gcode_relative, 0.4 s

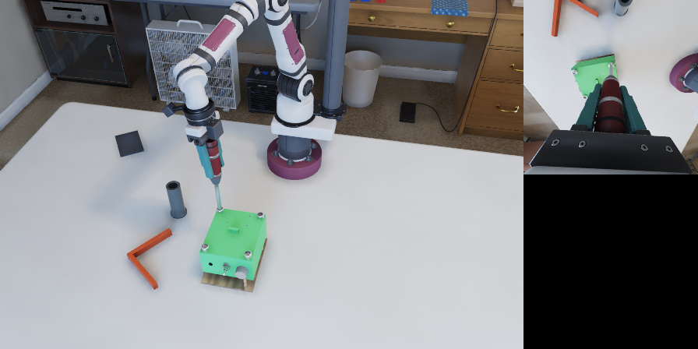R 342 -128 1014, 3 12 -99, -97 26 0, 34. Camera 1150 214 1787, -71 -20 -68, -24 97 -3

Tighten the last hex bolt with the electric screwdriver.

G91 G1 X-0.1 Y0.1 Z-4.7 A0.0 B0.0 C0.0 S24.0
